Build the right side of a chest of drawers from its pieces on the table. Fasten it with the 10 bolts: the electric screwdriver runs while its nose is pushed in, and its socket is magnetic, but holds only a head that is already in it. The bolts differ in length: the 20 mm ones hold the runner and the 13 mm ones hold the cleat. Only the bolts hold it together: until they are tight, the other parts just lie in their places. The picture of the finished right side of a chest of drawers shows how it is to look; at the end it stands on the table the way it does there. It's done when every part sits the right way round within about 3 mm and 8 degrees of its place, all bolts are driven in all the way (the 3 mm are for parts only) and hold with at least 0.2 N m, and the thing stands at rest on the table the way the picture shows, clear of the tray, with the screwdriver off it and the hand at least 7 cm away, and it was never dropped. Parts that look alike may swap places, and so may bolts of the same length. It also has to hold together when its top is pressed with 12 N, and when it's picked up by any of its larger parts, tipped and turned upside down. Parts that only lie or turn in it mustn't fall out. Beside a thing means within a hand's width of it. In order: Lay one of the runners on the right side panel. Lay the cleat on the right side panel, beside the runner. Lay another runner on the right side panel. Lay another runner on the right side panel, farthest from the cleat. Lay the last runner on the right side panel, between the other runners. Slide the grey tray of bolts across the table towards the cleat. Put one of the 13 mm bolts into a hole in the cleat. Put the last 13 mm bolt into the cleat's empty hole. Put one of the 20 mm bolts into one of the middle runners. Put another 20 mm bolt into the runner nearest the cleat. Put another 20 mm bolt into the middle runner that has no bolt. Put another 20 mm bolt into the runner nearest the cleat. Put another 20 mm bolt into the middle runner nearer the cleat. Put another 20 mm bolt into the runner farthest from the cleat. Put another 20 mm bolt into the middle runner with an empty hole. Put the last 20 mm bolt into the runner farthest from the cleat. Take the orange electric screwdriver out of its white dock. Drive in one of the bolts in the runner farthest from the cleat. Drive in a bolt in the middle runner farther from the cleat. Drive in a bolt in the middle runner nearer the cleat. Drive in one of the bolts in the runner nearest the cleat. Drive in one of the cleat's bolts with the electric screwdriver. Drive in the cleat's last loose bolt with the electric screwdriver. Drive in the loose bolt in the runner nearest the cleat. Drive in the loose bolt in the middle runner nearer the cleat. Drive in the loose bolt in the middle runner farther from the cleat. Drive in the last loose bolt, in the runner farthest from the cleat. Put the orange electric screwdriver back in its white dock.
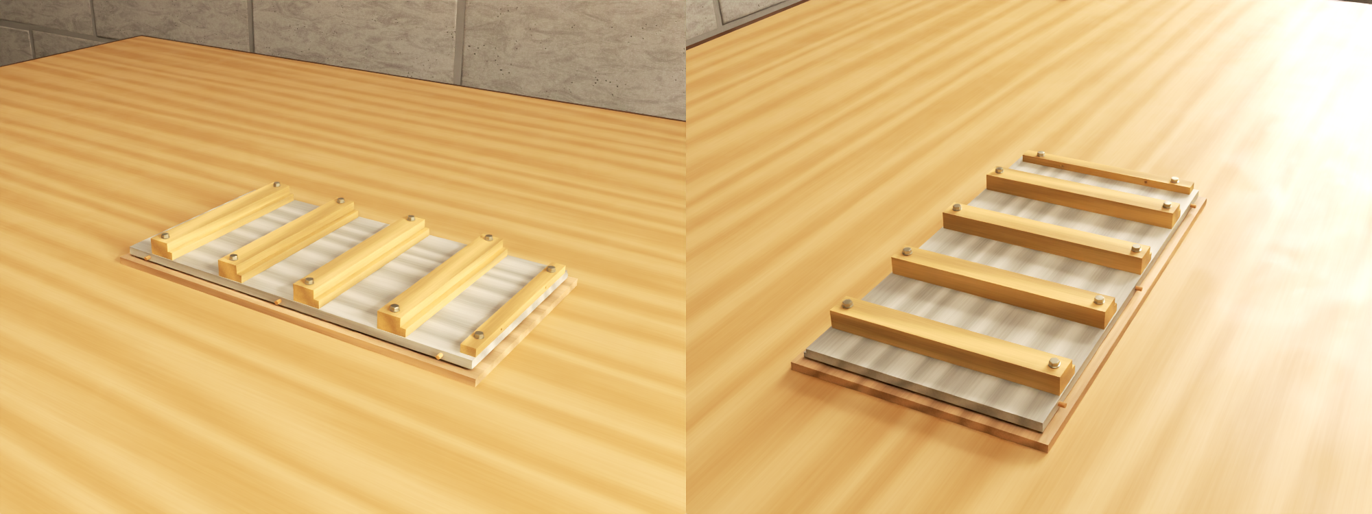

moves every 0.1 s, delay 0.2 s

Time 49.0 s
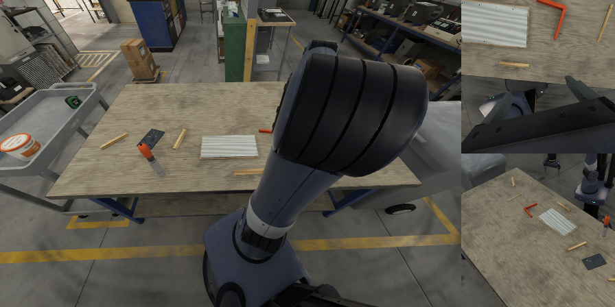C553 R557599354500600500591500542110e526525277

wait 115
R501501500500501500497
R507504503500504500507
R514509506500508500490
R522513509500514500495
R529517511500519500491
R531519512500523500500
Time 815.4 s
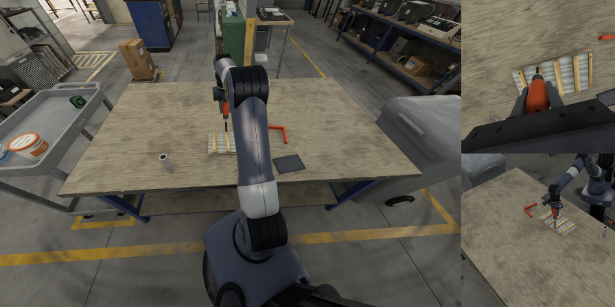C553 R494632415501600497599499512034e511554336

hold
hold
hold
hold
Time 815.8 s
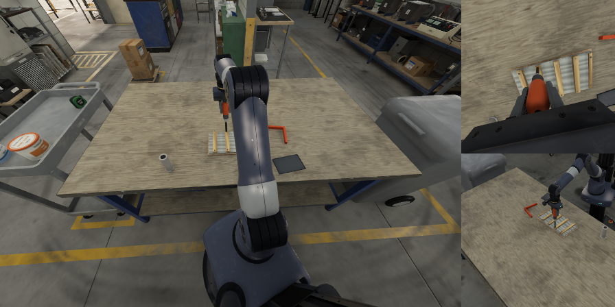C553 R494632415501600497599499512034e511554336

hold
hold
hold
hold
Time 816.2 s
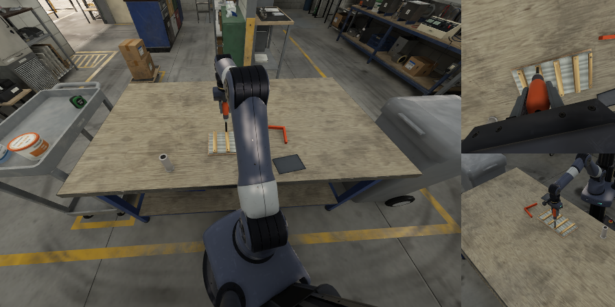C553 R494632415501600497599499512034e511554336

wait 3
R500504499
R496503499500500497500
R491501499500500493500
R484502499500500488500
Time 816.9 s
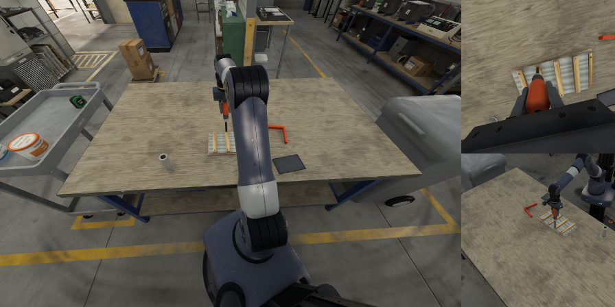C553 R494632415501600497599499512034e511554336

R479503499501500484500
R477504498502500483500
R478506498502500483500
R481508498501500484500
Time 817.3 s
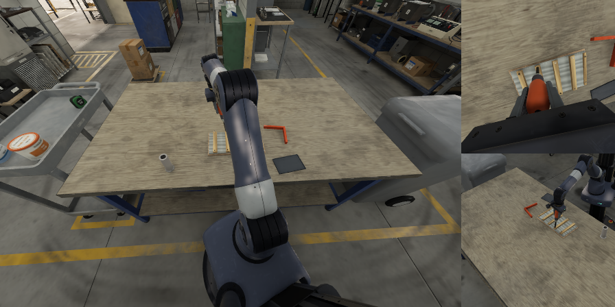C553 R488632414518598498598482512034e503557337

R483508499501499486500
R488507499501499490500
R493504499501500495500
R496500499
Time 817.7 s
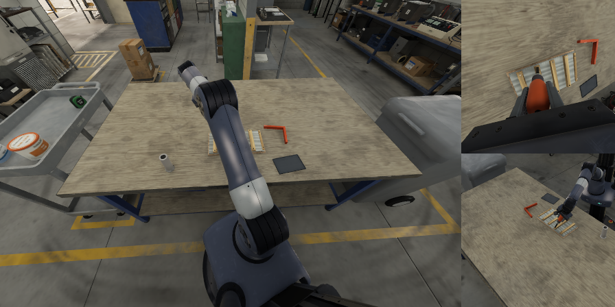C553 R479634414543590500590458512034e492566339

R497496500
R495491500
R494486500
R496484500500500506500
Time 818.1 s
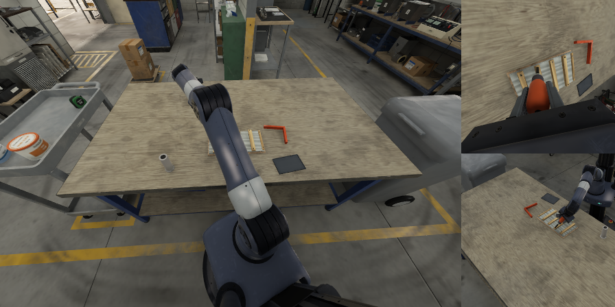C553 R476635413547588500588453511034e489568340

R499485502499500514500
R504486503499500520500
R508489503499500521500
R508492501499500519500
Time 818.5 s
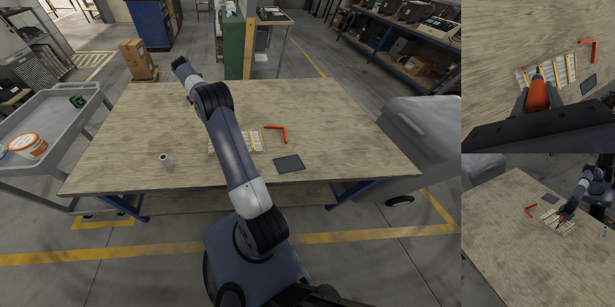C553 R474629414537593500592463512034e491566339

R507495500499500516500
R503497500499499512500
R500498500499499509500
R499499500499500505500
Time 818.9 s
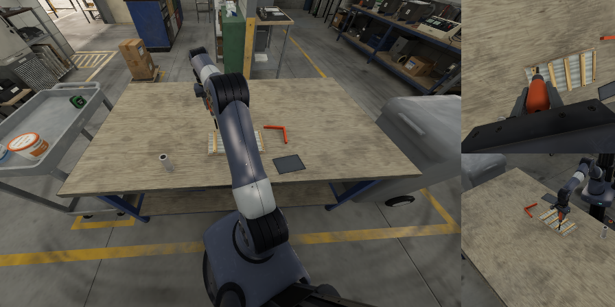C553 R477627415510600498599491512034e501559337

hold
R501498499
hold
hold
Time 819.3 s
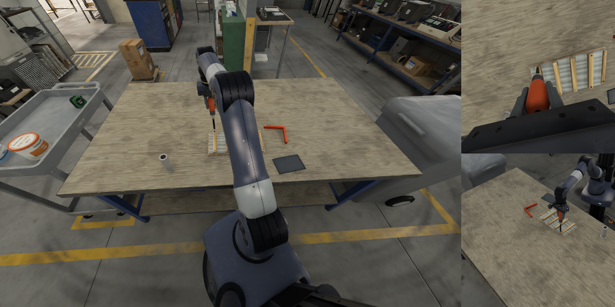C553 R477626415501600497599499513034e503558337

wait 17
R501500497
R500503494
R500504493
R500504495
R501504498
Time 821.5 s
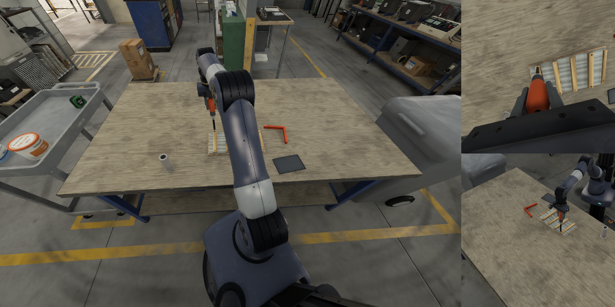C553 R477627414501600497599499513034e503557336

R501504499
R501504499
R501504499
R501505499
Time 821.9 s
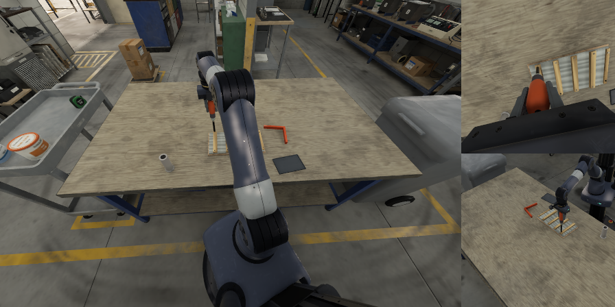C553 R477630413501600497599499513034e503557336

hold
hold
R501504499500500500500
hold
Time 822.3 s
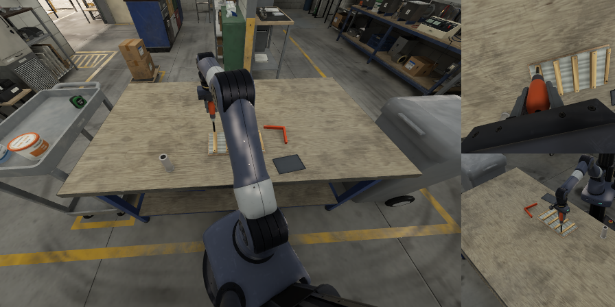C553 R477630413501600497599500513034e503557336

hold
R500504499
hold
hold
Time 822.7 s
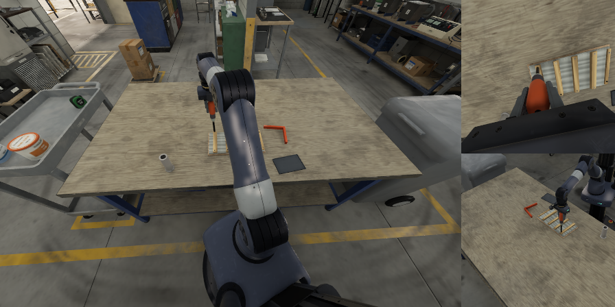C553 R477630413501600497599500513034e503557336

R501504499
hold
hold
hold
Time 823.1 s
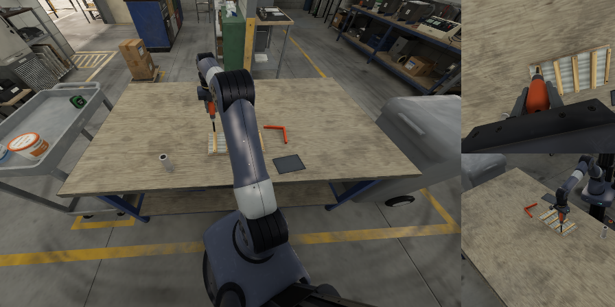C553 R477631413501600497599499513034e503557336

R501504499
hold
hold
R500504499
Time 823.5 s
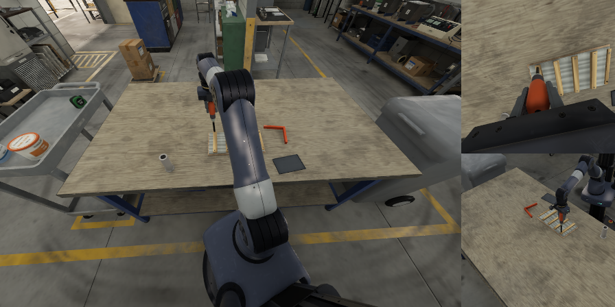C553 R477631413501600497599500513034e503557336

hold
hold
R501504499
hold
